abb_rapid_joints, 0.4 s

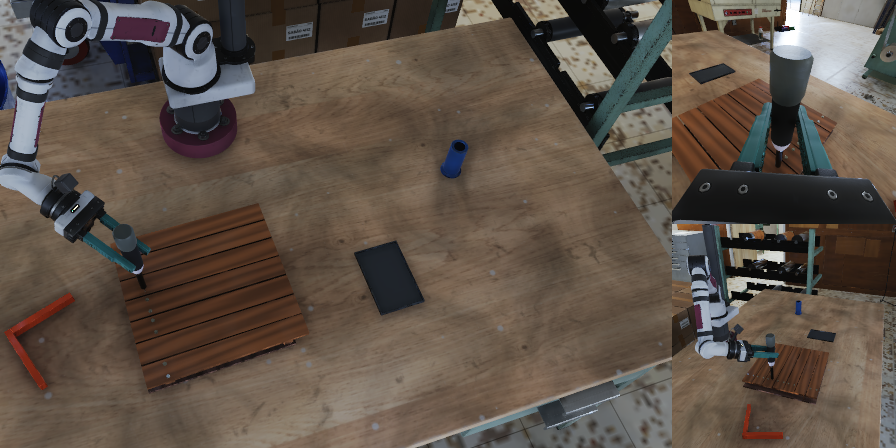R joints 57 46 104 45 94 2, 393 -186 172, 71 63 -31, 66 -75 -1, 29. Camera 1003 -117 1210, -47 24 -85, 32 94 8
MoveAbsJ [57.0,46.4,103.8,45.2,93.8,2.3], vmax, fine, tool0;
g_MoveTo 29.0;

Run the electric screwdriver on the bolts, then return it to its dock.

MoveAbsJ [56.8,48.4,101.3,43.0,95.2,1.8], vmax, fine, tool0;
g_MoveTo 0.4;
